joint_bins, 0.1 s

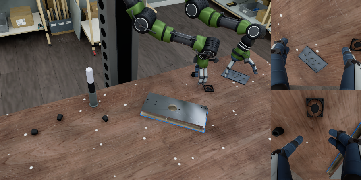R joints -35 30 54 30 -98 65, 507 119 832, 11 -5 -99, 86 -50 13, 62, tips 0 -40 146, 12 39 147, -12 39 147. L joints 9 27 68 22 -109 44, 640 281 885, 26 13 -96, -59 -76 -26, 126, tips 0 75 145, 12 -74 147, -12 -74 147. Torso joints 700. Base. Camera 1125 -775 1683, -59 44 -68, 58 81 2

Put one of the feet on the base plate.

123 123 134 134 136 145 106 128 124 127 128 132 127 128 132 127 133 125 130 136 132 147 255 128 128 128 128 128 128 128 128 128 128 128 128 128
